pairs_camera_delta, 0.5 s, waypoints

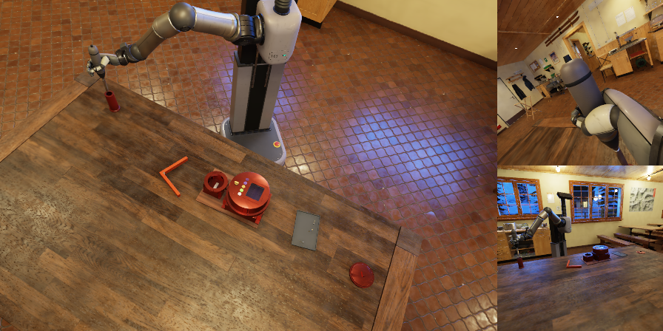R -608 -364 1220, -48 82 -32, -88 -45 15, 0, tips 14 40 101, 17 47 104, 3 46 104, -11 45 103. Base. Camera 1168, 10 -51 -85

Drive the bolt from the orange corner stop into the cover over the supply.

position x=+13 y=+7 z=-9 rotation rx=+1.1 ry=-1.7 rz=-2.1 thumb thumb_x=+3 thumb_y=+7 thumb_z=-3 index index_x=+0 index_y=-8 index_z=-3 middle middle_x=+0 middle_y=-1 middle_z=-1 ring ring_x=+0 ring_y=+0 ring_z=+0 | base forward=+0 left=+0 turn_left=+0.0
